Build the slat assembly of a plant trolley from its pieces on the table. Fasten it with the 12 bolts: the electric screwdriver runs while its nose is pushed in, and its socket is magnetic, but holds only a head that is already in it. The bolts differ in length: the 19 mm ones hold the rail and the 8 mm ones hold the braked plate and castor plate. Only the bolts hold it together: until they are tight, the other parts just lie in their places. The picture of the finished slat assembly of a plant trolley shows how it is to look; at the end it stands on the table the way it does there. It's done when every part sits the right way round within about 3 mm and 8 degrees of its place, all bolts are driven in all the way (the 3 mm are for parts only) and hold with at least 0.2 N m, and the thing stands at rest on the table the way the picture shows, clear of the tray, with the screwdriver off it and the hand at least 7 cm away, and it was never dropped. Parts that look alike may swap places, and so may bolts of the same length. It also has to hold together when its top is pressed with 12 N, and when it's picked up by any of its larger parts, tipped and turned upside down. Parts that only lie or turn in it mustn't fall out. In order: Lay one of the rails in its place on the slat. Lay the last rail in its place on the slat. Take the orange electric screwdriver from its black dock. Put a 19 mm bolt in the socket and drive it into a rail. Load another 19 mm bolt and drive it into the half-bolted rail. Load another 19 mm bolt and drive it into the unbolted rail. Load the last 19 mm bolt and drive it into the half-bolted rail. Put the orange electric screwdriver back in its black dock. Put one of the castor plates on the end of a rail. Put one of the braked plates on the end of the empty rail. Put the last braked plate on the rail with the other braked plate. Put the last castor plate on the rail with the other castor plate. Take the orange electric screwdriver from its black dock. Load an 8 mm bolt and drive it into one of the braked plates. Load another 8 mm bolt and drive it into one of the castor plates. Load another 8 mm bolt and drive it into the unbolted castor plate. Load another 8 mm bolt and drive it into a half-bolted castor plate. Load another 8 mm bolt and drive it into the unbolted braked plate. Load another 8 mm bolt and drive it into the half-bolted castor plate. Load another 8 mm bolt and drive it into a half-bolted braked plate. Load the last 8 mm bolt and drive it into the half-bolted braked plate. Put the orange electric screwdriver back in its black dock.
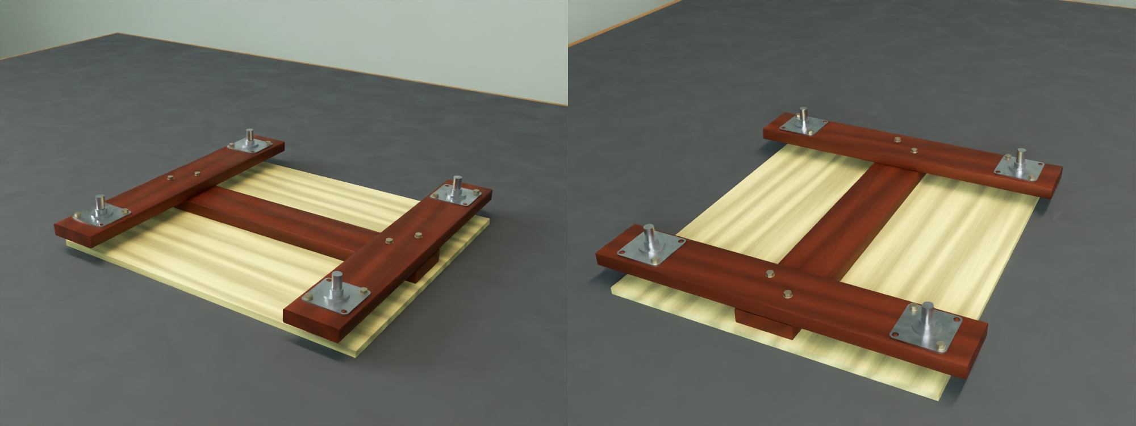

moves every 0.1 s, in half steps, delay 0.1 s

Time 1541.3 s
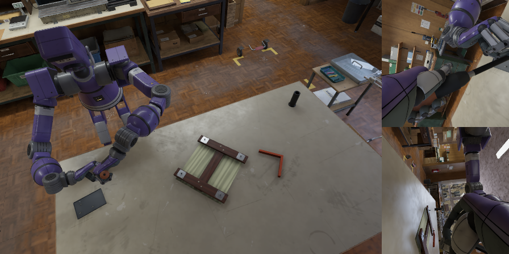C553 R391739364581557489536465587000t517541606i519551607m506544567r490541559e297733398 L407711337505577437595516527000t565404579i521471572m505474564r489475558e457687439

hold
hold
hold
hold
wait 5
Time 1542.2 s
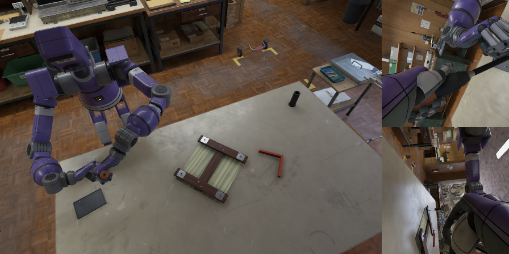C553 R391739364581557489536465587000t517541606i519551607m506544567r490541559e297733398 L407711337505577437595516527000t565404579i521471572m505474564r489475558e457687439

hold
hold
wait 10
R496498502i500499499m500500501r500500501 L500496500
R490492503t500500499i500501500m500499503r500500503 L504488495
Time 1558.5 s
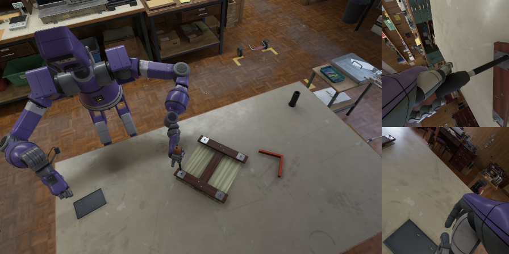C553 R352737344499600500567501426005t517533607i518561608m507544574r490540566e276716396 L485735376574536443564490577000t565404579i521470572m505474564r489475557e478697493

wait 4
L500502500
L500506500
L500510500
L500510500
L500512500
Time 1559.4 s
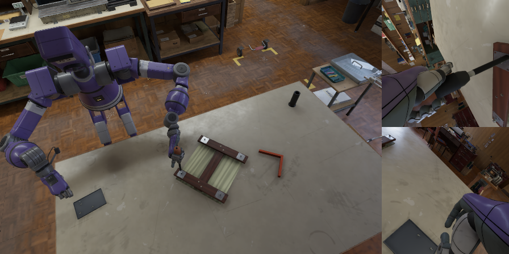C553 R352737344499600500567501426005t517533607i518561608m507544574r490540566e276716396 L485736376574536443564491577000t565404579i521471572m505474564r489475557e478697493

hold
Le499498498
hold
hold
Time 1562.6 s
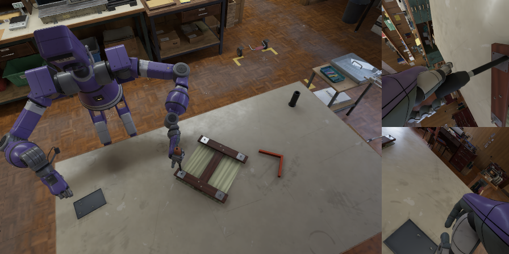C553 R352737344499600500567501426005t517533607i518561608m507544574r490540566e276716396 L485737376574536443564491577000t565404579i521471572m505474564r489475557e478697493

hold
hold
hold
hold
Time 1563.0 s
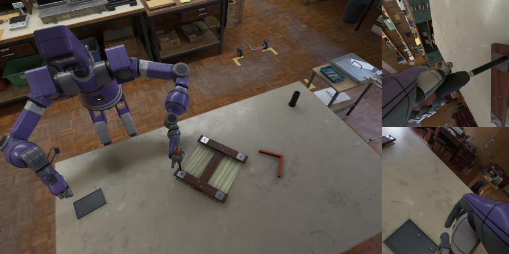C553 R352737344499600500567501426005t517533607i518561608m507544574r490540566e276716396 L485737377574536443563491577000t565404579i521471571m505475564r489475557e478697493

hold
hold
hold
hold
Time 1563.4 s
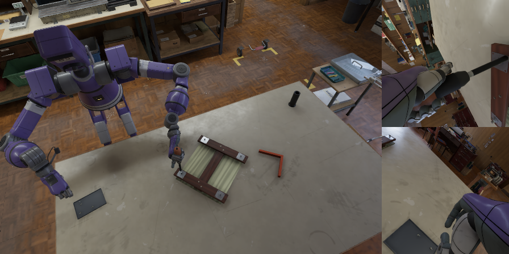C553 R352737344499600500567501426005t517533607i518561608m507544574r490540566e276716396 L485737377574536443564491577000t565404579i521471571m505475564r489475557e478697493

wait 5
L500506500
L502504499
L502502499
L502502499
L500502500
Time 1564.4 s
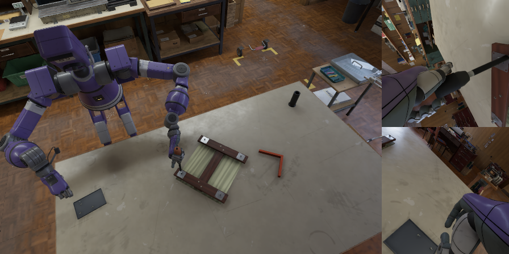C553 R352737344499600500567501426005t517533607i518561608m507544574r490540566e276716396 L485737376574536443564491577000t565404579i521471571m505475564r489475557e478697493

hold
hold
hold
hold
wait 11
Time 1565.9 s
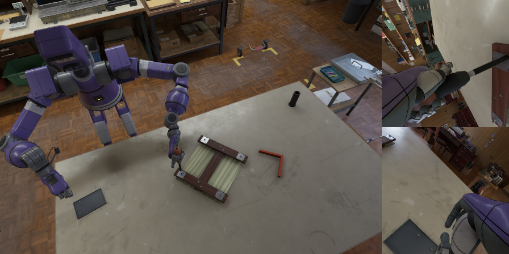C553 R352737344499600500567501426005t517533607i518561608m507544574r490540566e276716396 L485736376574536443564491577000t565404579i521471571m505475564r489475557e478697493

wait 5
L502502499
L502500499
hold
hold
L500498500
hold
hold
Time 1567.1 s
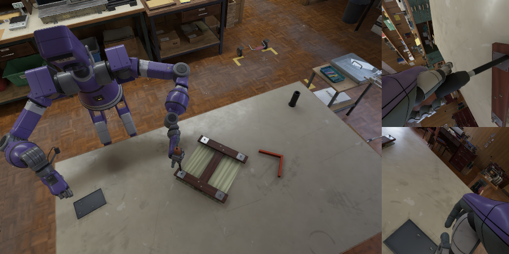C553 R352737344499600500567501426005t517533607i518561608m507544574r490540566e276716396 L485736376574536443564490577000t565404579i521471572m505474564r489475557e478697493

hold
hold
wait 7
L499498503
L496498505
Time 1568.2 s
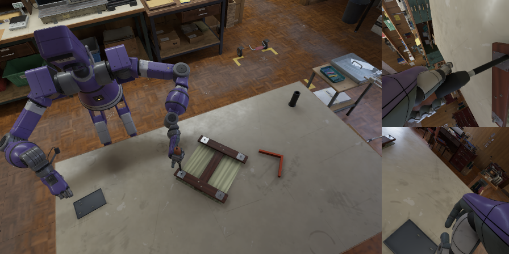C553 R352737344499600500567501426005t517533607i518561608m507544574r490540566e276716396 L485736376574536443564491577000t565404579i521471572m505474564r489475557e478697493

hold
hold
hold
hold
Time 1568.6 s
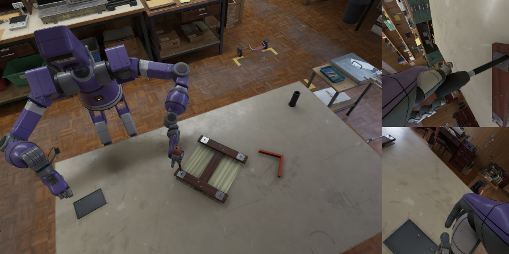C553 R352737344499600500567501426005t517533607i518561608m507544574r490540566e276716396 L484736377574535443563491577000t565404579i521470572m505474564r489475557e478697493

L498496501
hold
L498494501
hold
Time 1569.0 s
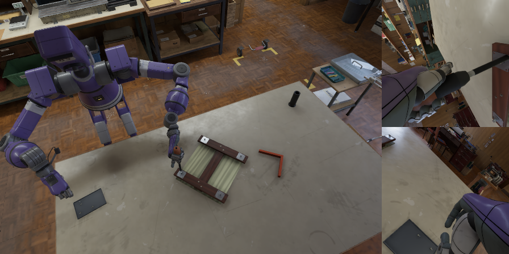C553 R352737344499600500567501426005t517533607i518561608m507544574r490540566e276716396 L484736377574535443564490577000t565404579i521470572m505474564r489475557e478697493

hold
hold
hold
L500498500501500502500
hold
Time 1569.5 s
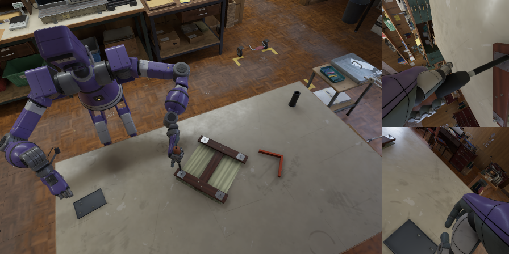C553 R352737344499600500567501426005t517533607i518561608m507544574r490540566e276716396 L484735377574535443564490577000t565404579i521470572m505474564r489475557e478697493

L500496500
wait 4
L498498501
hold
L499498503
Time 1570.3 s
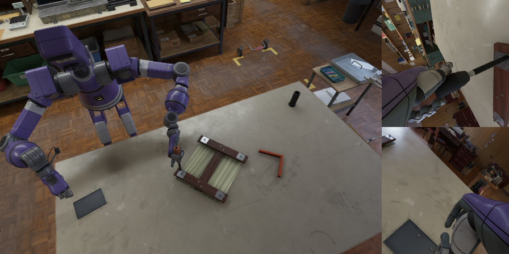C553 R352737344499600500567501426005t517533607i518561608m507544574r490540566e276716396 L484735377574535443564491577000t565404579i521470572m505474564r489475557e478696493

hold
hold
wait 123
R500502500500502500500 L500494500
R502506499500504500500 L500484500
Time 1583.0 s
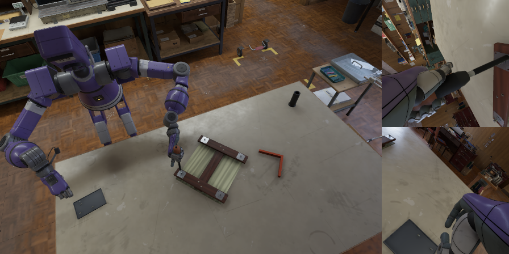C553 R352737344499600500567501425005t517533607i518561608m507544574r490540566e276716396 L484735377574535443564491577000t565404579i521470572m505474564r489475557e478696493

R502512499500510500500 L500468500
R502518499499516498500 L500446500
R502520499501524497500 L489428497
R502522499501530497500 L468418490
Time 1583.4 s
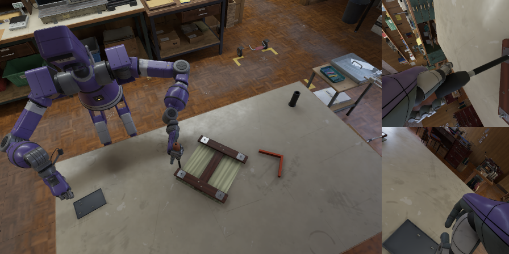C553 R353740344499600500560500420005t517533607i518561608m507544574r490540566e276717396 L484726377574535443564491577000t565404579i521470572m505474564r489475557e479694494

R504526498501534497500 L445420481500502500500
R504526498501536497500 L423438473500506500500e501484459
R504526498501538497500 L407454470500506500500
R504528498501538497500 L402462468500506500500
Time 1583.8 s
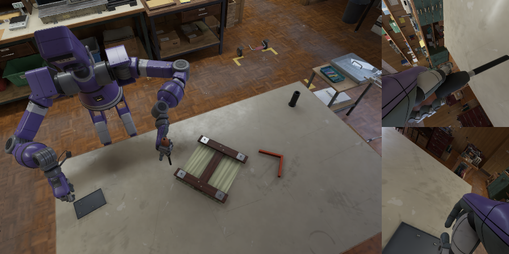C553 R354746343502600501537500407005t517533607i518561608m507544574r490540566e278721397 L471712372573535441566490575000t565404579i521470572m505474564r489475557e479690489

R503528496499536498500 L409466469498504501500
R505530497500536500500 L423474473499504503500
R505530497501536497500 L438478476501504502500e488490452
R504530498501536497500 L450482483500504500500
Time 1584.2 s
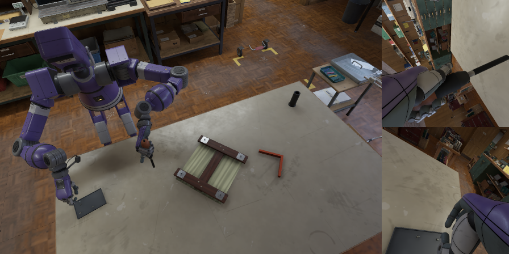C553 R354751343503600500514500401005t517533607i518561608m507544574r490540566e284727397 L454706367571535438568491573000t565404579i521470572m505474564r489475557e477689476

R504530498499536498500 L460484489
R504532500499538498500 L474494493500502500500
R504526498499536498500e529520499 L486492496
R504528498499536498500
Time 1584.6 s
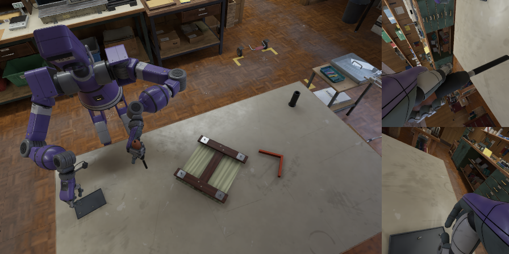C553 R355758342506600499483500401005t517533607i518561608m507544574r490540566e290730399 L446703364570534437569491572000t565404579i521470572m505474564r489475557e475688469

R503526496499536498500
R504526498499536498500
R504526498499532498500
R504522498499528498500
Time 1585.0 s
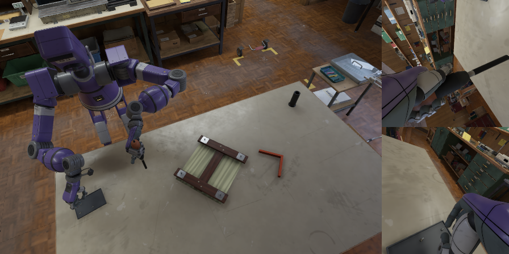C553 R356764341507600497458500409005t517533607i518561608m507544574r490540566e297734399 L445702364570534437569491572000t565404579i521470572m505474564r489475557e475689468

R502520499499524498500
R502520499499518498500
R500518500499514498500
R500512500500510500500
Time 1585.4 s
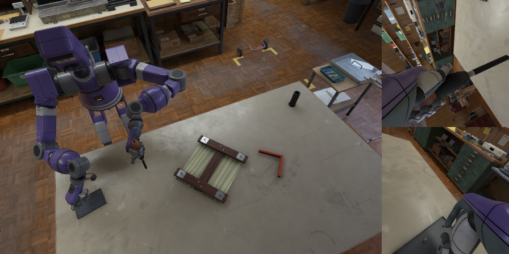C553 R357768341508600495445500417005t517533607i518561608m507544574r490540566e302737401 L445703364570534437569491571000t565404579i521470572m505474564r489475557e475689468

R500508500
hold
hold
hold
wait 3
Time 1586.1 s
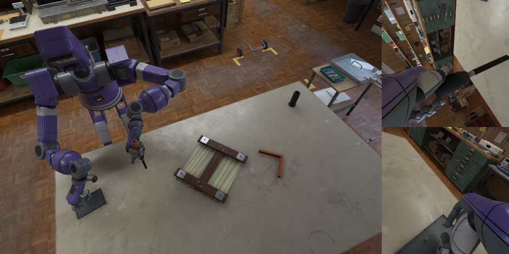C553 R357770341507600495441500419005t517533607i518561608m507544574r490540566e303738401 L445703364570534437569491571000t565404579i521470572m505474564r489475557e475689468

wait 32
Rt500501499i500499501
Rt501505495i499497508
Rt502509486i499494515
Rt503510478i499489514
Rt503507480i500490507
hold
